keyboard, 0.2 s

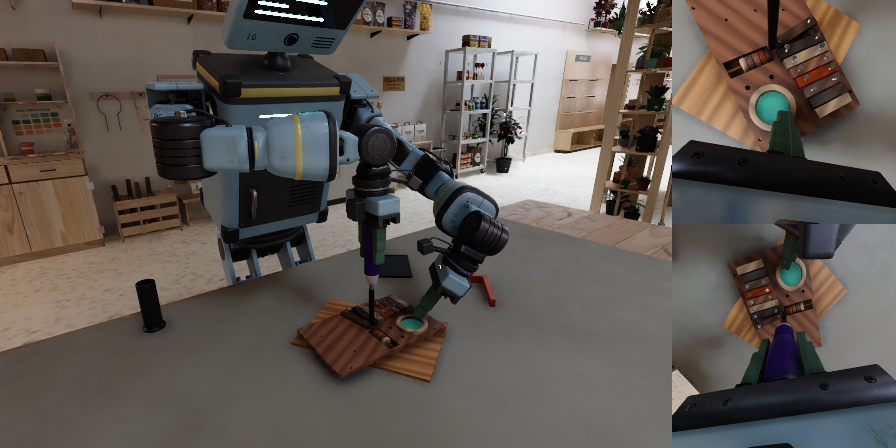R 60 284 670, 0 100 0, 49 0 -87, 34. L 163 428 693, -53 85 6, 12 0 99, 0. Base. Camera 472, -1 31 95, 100 3 0

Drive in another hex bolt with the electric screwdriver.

R> x14
